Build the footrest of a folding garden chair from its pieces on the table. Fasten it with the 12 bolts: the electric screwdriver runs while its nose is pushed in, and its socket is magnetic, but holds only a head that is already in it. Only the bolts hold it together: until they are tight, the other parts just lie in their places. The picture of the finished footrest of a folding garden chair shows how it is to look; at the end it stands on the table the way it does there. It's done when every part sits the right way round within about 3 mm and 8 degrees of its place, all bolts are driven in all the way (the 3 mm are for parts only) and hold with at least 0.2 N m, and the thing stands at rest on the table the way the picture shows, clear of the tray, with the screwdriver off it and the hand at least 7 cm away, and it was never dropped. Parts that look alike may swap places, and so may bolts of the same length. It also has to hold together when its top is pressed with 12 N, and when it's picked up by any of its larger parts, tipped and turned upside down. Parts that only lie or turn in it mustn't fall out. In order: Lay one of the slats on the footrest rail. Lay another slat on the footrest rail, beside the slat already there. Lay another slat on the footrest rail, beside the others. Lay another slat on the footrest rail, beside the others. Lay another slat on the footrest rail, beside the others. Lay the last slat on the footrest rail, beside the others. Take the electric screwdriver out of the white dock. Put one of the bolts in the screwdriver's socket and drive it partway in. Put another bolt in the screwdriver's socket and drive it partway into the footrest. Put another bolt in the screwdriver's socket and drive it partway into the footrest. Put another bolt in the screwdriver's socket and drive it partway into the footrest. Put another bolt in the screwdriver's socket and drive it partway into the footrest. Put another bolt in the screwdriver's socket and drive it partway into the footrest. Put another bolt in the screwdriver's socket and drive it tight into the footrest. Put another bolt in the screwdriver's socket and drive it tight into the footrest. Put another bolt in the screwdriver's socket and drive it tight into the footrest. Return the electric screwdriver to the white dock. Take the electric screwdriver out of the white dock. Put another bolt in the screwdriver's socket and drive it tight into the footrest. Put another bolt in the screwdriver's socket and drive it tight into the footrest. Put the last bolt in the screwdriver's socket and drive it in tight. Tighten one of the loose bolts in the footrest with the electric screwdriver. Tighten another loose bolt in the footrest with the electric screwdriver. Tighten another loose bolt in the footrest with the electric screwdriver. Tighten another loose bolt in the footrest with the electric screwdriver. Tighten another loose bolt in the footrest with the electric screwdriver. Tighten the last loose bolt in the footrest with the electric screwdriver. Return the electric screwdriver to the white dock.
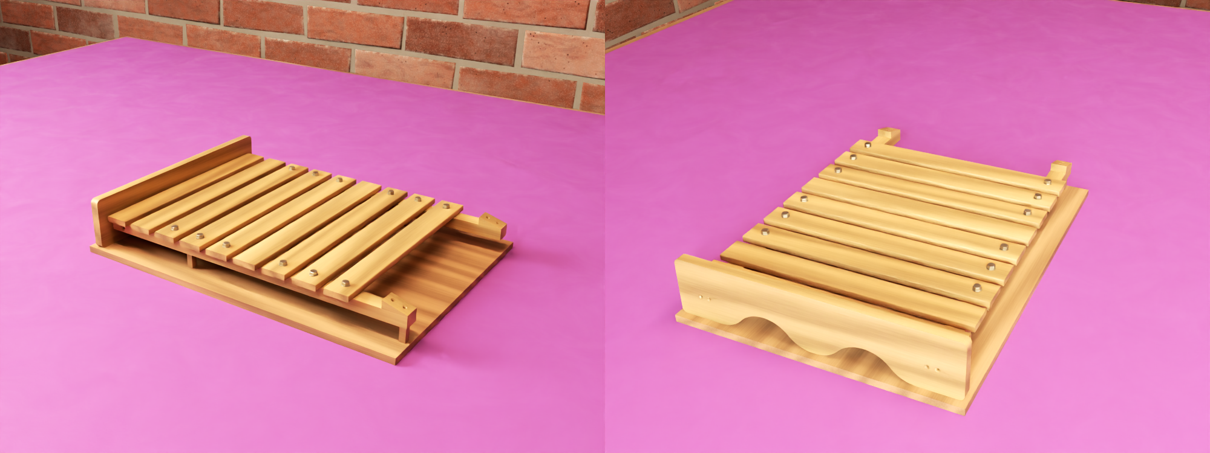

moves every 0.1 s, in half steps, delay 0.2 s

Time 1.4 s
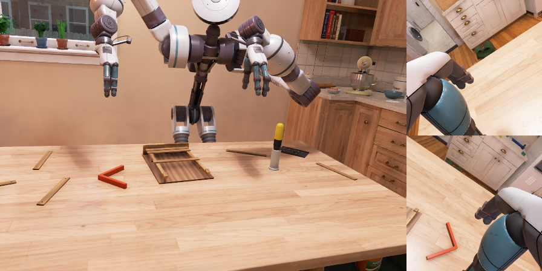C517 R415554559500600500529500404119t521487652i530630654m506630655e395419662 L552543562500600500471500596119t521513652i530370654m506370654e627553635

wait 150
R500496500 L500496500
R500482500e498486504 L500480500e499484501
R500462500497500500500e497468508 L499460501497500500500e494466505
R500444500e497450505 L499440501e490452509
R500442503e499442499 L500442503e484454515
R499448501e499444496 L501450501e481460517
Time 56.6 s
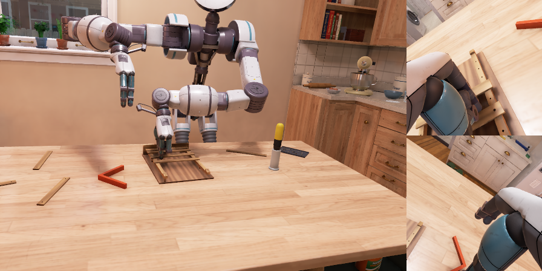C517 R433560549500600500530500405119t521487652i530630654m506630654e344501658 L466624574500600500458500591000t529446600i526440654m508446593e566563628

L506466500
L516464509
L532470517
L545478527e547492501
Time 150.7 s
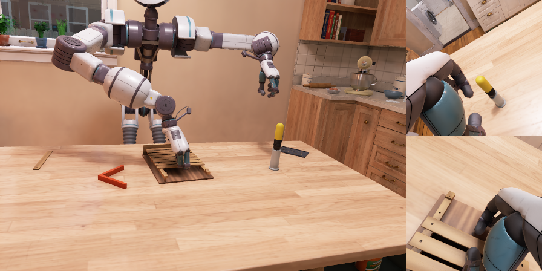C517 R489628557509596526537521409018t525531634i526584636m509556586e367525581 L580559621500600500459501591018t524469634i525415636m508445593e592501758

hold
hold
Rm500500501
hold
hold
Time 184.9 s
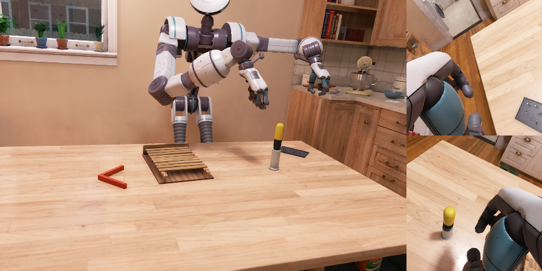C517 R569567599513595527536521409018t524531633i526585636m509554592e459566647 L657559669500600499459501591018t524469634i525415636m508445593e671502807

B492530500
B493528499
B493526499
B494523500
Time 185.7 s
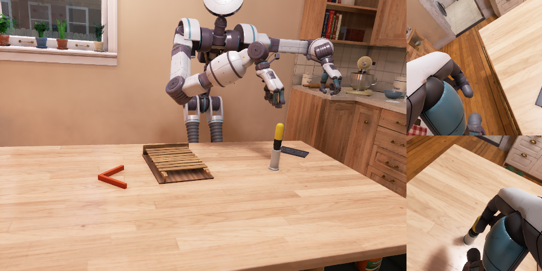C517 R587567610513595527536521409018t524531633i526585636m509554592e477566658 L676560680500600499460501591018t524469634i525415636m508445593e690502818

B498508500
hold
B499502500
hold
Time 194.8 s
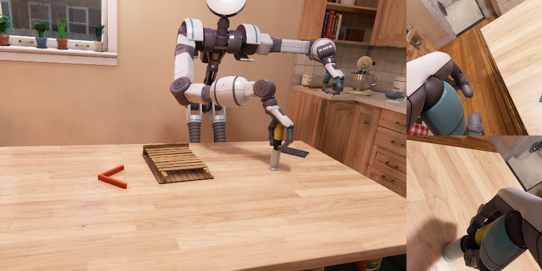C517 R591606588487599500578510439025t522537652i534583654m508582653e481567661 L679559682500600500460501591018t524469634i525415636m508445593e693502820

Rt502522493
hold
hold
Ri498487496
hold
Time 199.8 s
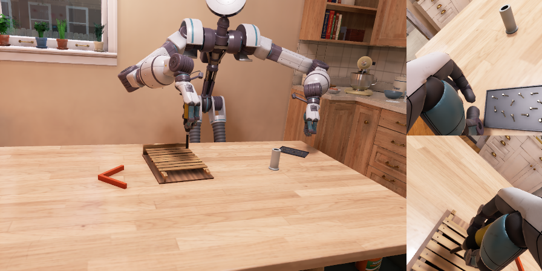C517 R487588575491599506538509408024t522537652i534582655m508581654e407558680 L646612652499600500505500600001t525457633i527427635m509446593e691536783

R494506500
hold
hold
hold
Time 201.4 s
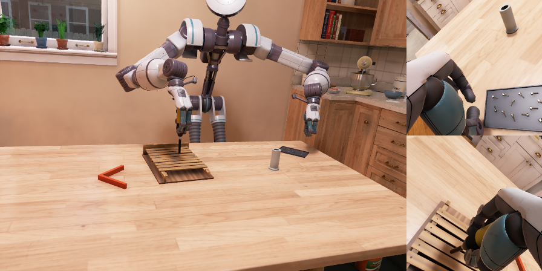C517 R484592575490599505537508408024t522537652i534582655m508581654e406559682 L646612652500600500505500600001t525457633i527427635m509446593e691536783

Rt502521493
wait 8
Rm499490496
hold
hold
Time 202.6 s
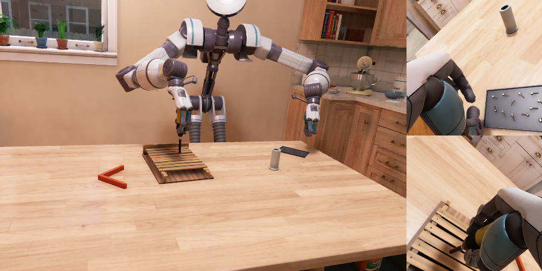C517 R484592575490599505537508408024t522537652i534582655m509582654e406559682 L646612652500600500505500600001t525457633i527427635m509446593e691536783

R499502496
R495506488
R492512485
R492516485500500503500
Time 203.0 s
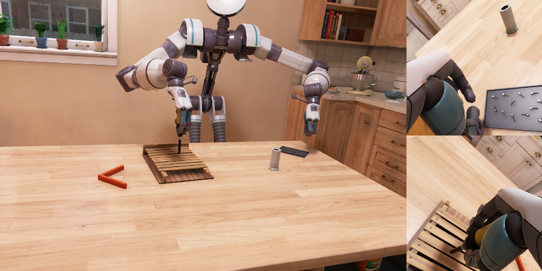C517 R483593574490599505537508408024t522537652i534582655m509581654e406559681 L646612652500600500505500600001t525457633i527427635m509446593e691536783

R495520488
R499516493499500501500
R499510499
hold
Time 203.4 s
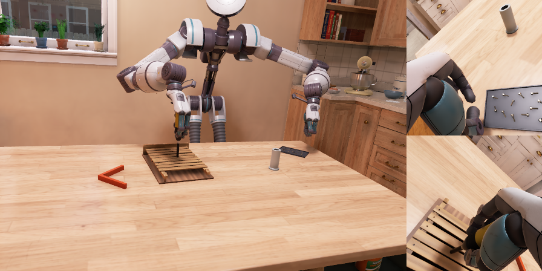C517 R482597571489599505537509408024t522537652i534582655m509581654e408560681 L646612652500600500505500600001t525457633i527427635m509446593e691536783

hold
hold
hold
hold
hold
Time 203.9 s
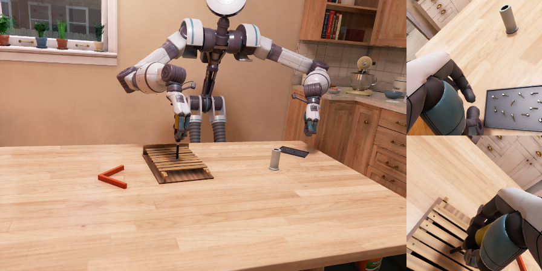C517 R482597572489599504537508408024t522537652i534582655m509581654e407560681 L646612652500600500505500600001t525457633i527427635m509446593e691536783

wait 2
R500498500t503521493
R500500500
R500504500
R500506500
R500506500t502521494
R501506501
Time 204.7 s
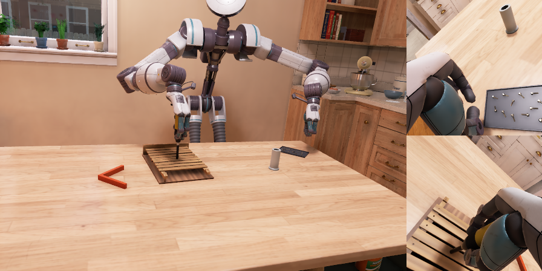C517 R482598572489599504537508408024t522537652i534582655m509581654e407560682 L646612652500600500505500600001t525457633i527427635m509446593e691536783

R500508503
R500498500
hold
Rm500491497
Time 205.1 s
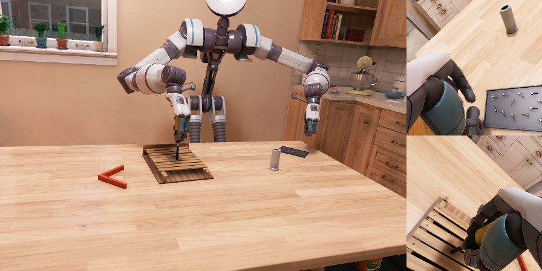C517 R482599572489599504537508408024t522537652i534582655m509581653e408561682 L646612652499600500505500600001t525457633i527427635m509446593e691536783

hold
hold
hold
hold
hold
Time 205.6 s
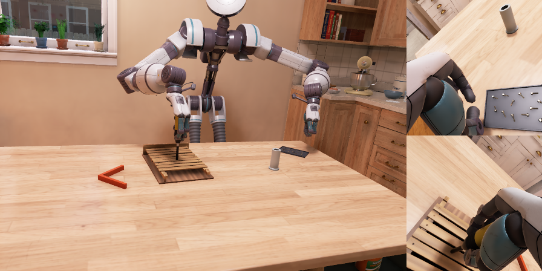C517 R482599571489599504537508408024t522537653i534582655m509581654e408561682 L646612652500600500505500600001t525457633i527427635m509446593e691536783

hold
R500498503t501515496i498489497m500494498
Rt501511497i498491497m500496498
R500500500t501508498i498493498m500498499
Rt501506499i499494499m500499500
R500500500501500499500t501504499i499496499
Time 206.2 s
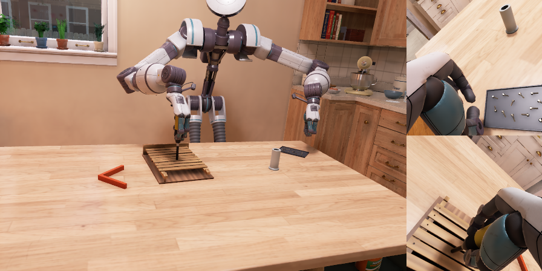C517 R482599572489599504537508408025t522536653i533582654m509581653e407561682 L646612652499600500505500600001t525457633i527427635m509446593e691536783

R500502500503500497500t501503499m501500500
R499506499504500496500t500503499i500497499
R499508499506500495500m500501500
R499510499506500495500t500503500i500498500
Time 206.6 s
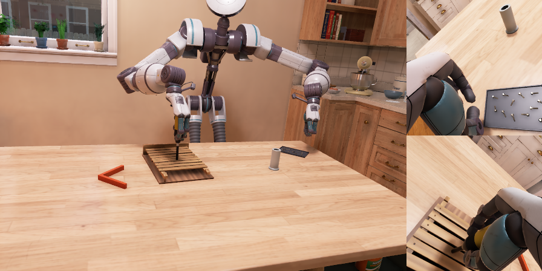C517 R482599572491599506537509408027t522534653i533581654m509582654e408561682 L646612652499600500505500600001t525457633i527427635m509446593e691536783

R500514500
R499514501t501502500i499499500
R500512503
Rt501502500i500499500m500498500
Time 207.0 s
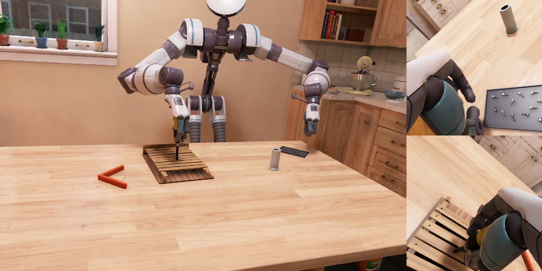C517 R482601572493599508538510408026t521535653i533581655m509583654e408561682 L646612652499600500505500600001t525457633i527427635m509446593e691536783

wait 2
Ri500498500m500498500
Rt500502500
hold
Rt500503499m500498499
hold
R500506500
hold
R500506500t500502500m500498500
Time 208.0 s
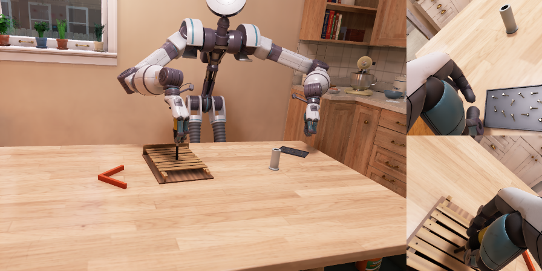C517 R482601572493599508538510408025t522536653i533580655m509582654e408561682 L646612652499600500505500600001t525457633i527427635m509446593e691536783

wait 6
Rt500506499i500497499m500496499
Rt501514496i499493498m500492497
Rt502523493i498489497m500488496
Rt502524492i498488496m499488495
Rt502524492m499487495
hold
hold
hold
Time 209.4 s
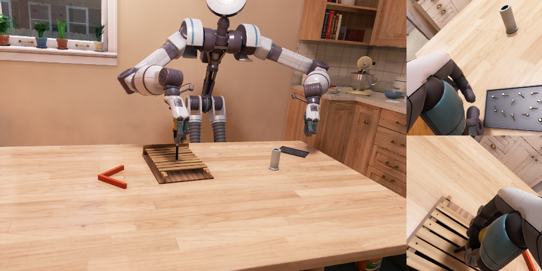C517 R482601572493599508538510408021t522538653i533578654m509580654e408561682 L646611652499600500505500600001t525457633i527427635m509446593e691536783

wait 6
R500498500
R500488500
R501474504
R503456513
R506456519t501524492
R505464517
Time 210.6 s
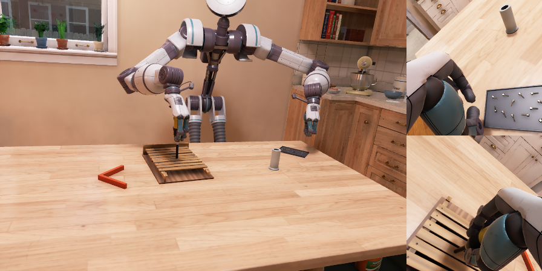C517 R482597573493599509538511408021t522538653i533578654m509581654e407560682 L646612652500600500505500600001t525457633i527427635m509446593e691536783

R504480510
R501490504
R501498501
hold
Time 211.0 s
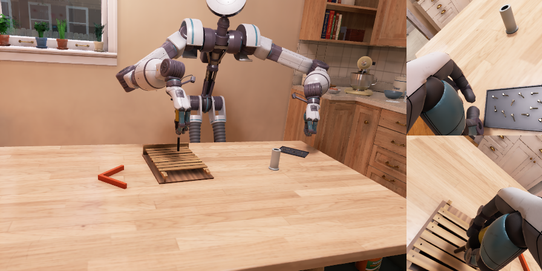C517 R483592575493599508538510408021t522538653i533578654m509581654e406559682 L646611652499600500505500600001t525457633i527427635m509446593e691536783

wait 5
Ri499489497
hold
hold
hold
hold
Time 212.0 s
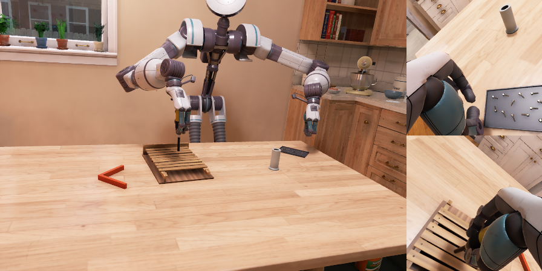C517 R483592575493599509538511408021t522538653i534578654m509581654e406559682 L646612652500600500505500600001t525457633i527427635m509446593e691536783

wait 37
Rm500487495
hold
hold
hold
hold
hold
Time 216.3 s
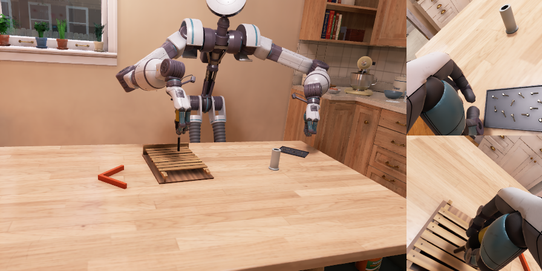C517 R483592575493599509538511408021t522538653i534578654m509581654e406559682 L646612652500600500505500600001t525457633i527427635m509446593e691536783

hold
hold
hold
Rt502524492
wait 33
Rm499486494
hold
Rt502524492
hold
L499500501
L493506504499500501500
L487514509498498504500
L479518513
L477520513498498504500
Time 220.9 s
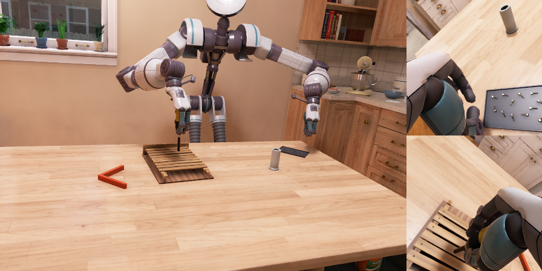C517 R483592575493599509538511408021t522538653i534578654m509581654e406559682 L645612652499600500505501600001t525457633i527427635m509446593e690536783

L475518511498498504500
L475520511500498506500
L474520513498498507500
L475520514498498507500
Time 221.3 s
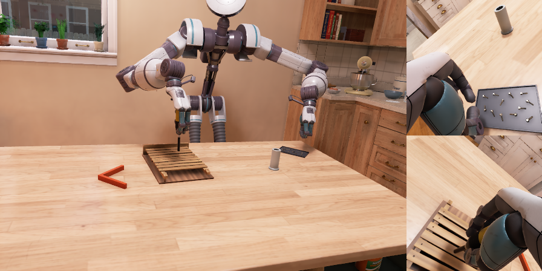C517 R483592575493599509538511408021t522538653i534578654m509581654e406559682 L641616655496600499503501600001t525457633i527427635m509446593e690538784

L475520514498496504500
L477520513498496504500
L475522511497498505500
L477522513498498507500
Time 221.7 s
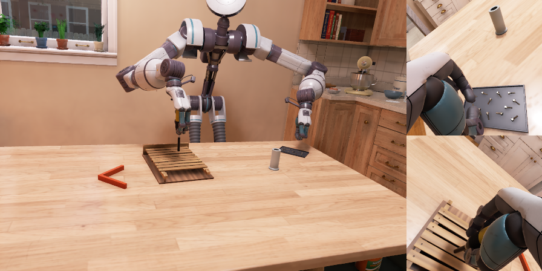C517 R483592575493599509538511408021t522538653i534578654m509581654e406559682 L635620657492600498501502600001t525457633i527427635m509446593e689541786

L475520511
L475520511498498504500
L477522513498498504500
L478522514498498507500
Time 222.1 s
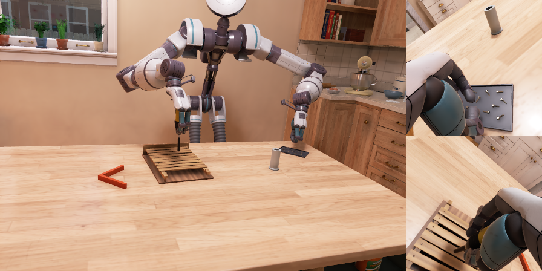C517 R483592575493599509538511408021t522538653i534578654m509581654e406559682 L630625660488599497500503600001t525457633i527427635m509446593e688544787

L477522513498498507500
L477520510498498504500
L478520511498498504500
L481516509498498504500
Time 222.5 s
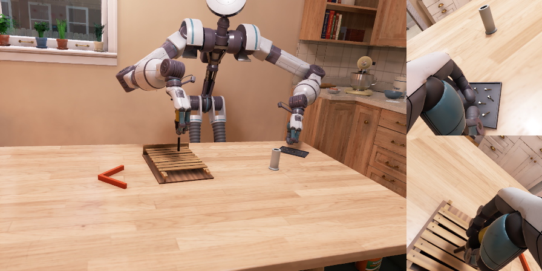C517 R483592575493599509538511408021t522538653i534578654m509581654e406559682 L625629662484599495498505600001t525457633i527427635m509446593e687546789

L490510506
hold
hold
L500500500
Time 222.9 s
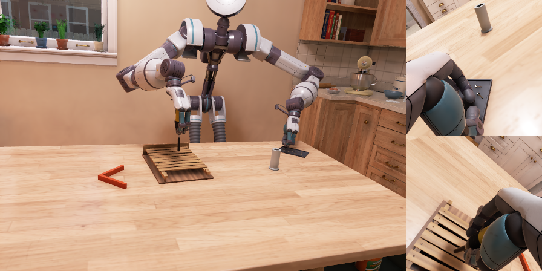C517 R483592575493599509538511408021t522538653i534578654m509581654e406559682 L622632664483598494497505600001t525457633i527427635m509446593e687548789

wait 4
L500502500
L500504500
L500506500
L500508500
L501510501
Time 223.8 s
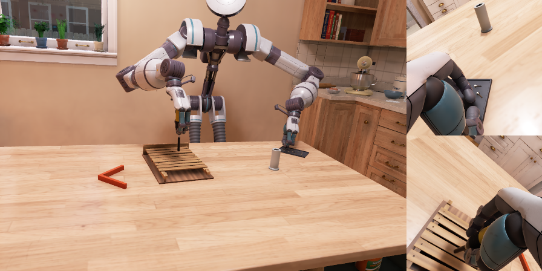C517 R483592575493599509538511408021t522538653i534578654m509581654e406559682 L622632664483598494497505600001t525457633i527427635m509446593e686549789

Ri498490497 L501510501
L501508501
L500508500
hold
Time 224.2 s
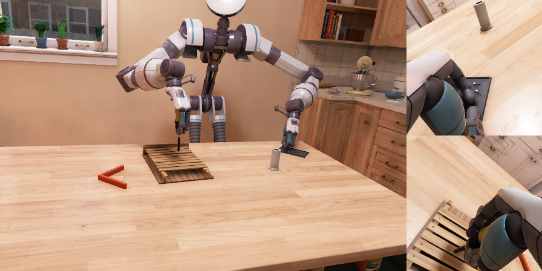C517 R483592575493599509538511408021t522538653i534578654m509581654e406559682 L622634664483598494497505600001t525457633i527427635m509446593e686549789

hold
Lt499500500
hold
hold
Lt499500501
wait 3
Lt500499500i500501500
Lt500496500i501505500
hold
Lt500496500i501505500
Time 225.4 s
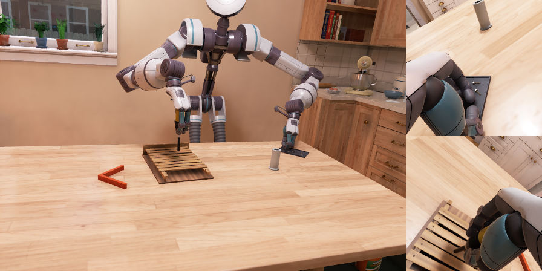C517 R483592575493599509538511408021t522538653i534578654m509581654e406559682 L622635664483598494497505600000t524456633i527427635m509446593e686550789

Lt500497500i500505500
Lt500497500
Lt500501500i500501500
Lt500498499i501503499m500500499
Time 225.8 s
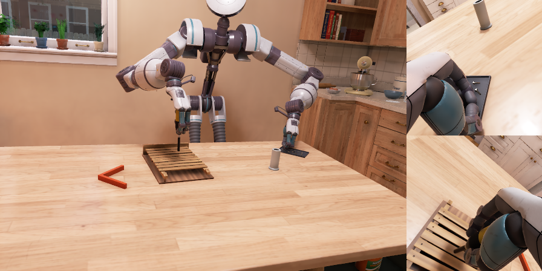C517 R483592575493599509538511408021t522538653i534578654m509581654e406559682 L623635664483598494497505600000t524451633i528433636m509446593e686550789

Lt500496498i501504498m500501496
hold
Lm500500496
Lm500500496
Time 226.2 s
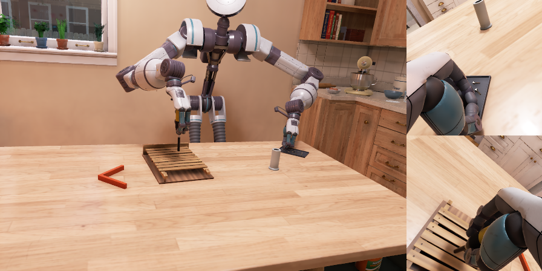C517 R483592575493599509538511408021t522538653i534578654m509581654e406559682 L623635664483598494497505600000t524451633i528435635m509446590e686550789

Lm500500496
Lm500500496
Lm500500496
Lm500500496
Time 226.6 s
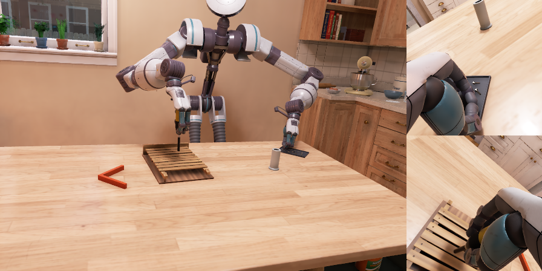C517 R483592575493599509538511408021t522538653i534578654m509581654e406559682 L622635664483598494497505600000t524451633i528435635m509446585e686550789

Lm500500496
L500494500m500499497
L501486499e504488496
L501482499m500498499
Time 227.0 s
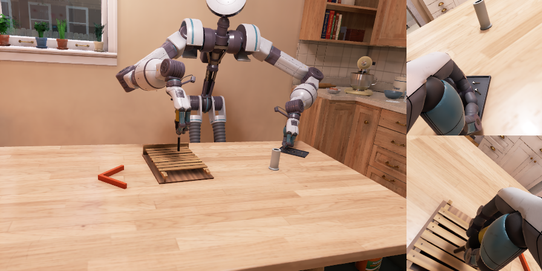C517 R483592575493599509538511408021t522538653i534578654m509581654e406559682 L622635664483598494497505600000t524451633i528435635m509446580e686550789

L500482500m500499499
L499490501
Lt501496498
hold
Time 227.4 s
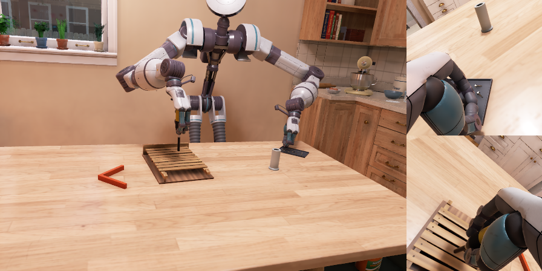C517 R483592575493599509538511408021t522538653i534578654m509581654e406559682 L623632663483598494497505600000t524451633i528435635m509444579e687547789

hold
hold
hold
hold
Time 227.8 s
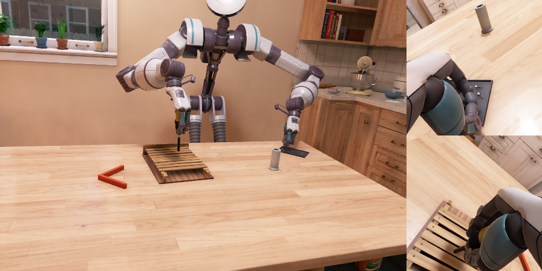C517 R483592575493599509538511408021t522538653i534578654m509581654e406559682 L623631663483598494497505600000t524451633i528435635m509444579e687547789

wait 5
R503490500 L500492497
R509478498 L499478496
R524458497501502499500 L498464489499504490500
R541442498504504496500 L495456483499510477500
R562432501509504492500 L492454473498512467500
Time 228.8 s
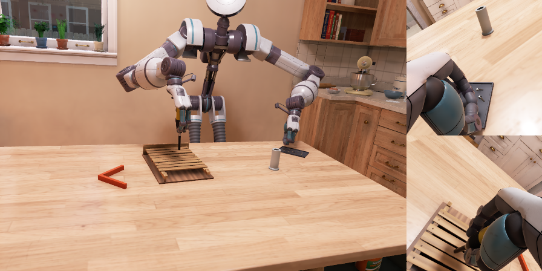C517 R485589575494599509537511408021t522538653i534578654m509581654e408558680 L622628662485599494498506600000t524451633i528435635m509444579e687547788

R578434506512506489500 L491460468497514463500
R590440511513506491500 L489466467495514461500
R597446516512506492500 L488470465494514463500
R601452517510506494500 L489468464494514463500e489512448
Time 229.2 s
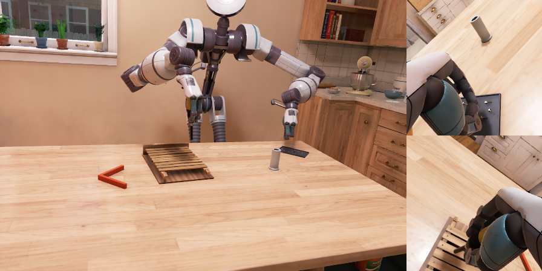C517 R500576576500599516534515407021t522538653i534578654m509581654e418557672 L622620656508599492509508599000t524451633i528435635m509444579e686548780

R602460519510506496500e572490460 L490470461492514461500
R602464519509506498500 L488472460492512461500
R602464522507504499500 L487476458491510463500
R603468526506504500500 L486478457490510461500
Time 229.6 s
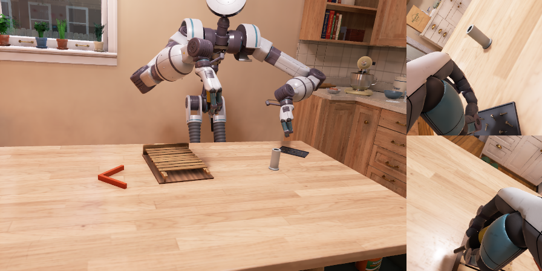C517 R520568579505597523531521407021t522538653i534578654m509581654e433555663 L620613648532593484520509597000t524451633i528435635m509444579e683551770

R605468527504504502500 L489476454488510462500
R604470530501506501500 L489476454488510462500
R604472533501506501500 L487478455487510461500e479514449
R604476533501506501500 L486480457485510462500
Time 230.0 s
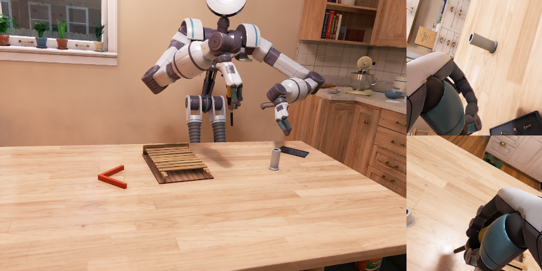C517 R541562584505596526528524407021t522538653i534578654m509581654e449554657 L619608639553581475529510595000t524450633i528435635m509444579e678555760

R606478532501506504500e583482479 L487482455485508462500
R607482533500506506500 L490482455482508462500
R607484533497506505500 L488482460481508463500
R606490535497506505500 L488486465481508463500
